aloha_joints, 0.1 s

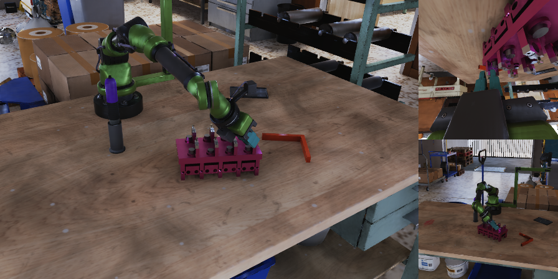R joints 11 62 25 48 -6 90 48, 573 135 115, -6 67 -74, -98 -17 -8, 11. Camera 1270 -463 631, -72 49 -49, 55 84 2
[0.189, 1.081, 0.428, 0.841, -0.099, 1.578, 0.832, 0.12]

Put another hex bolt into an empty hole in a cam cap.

[0.183, 1.056, 0.423, 0.819, -0.111, 1.625, 0.836, 0.12]
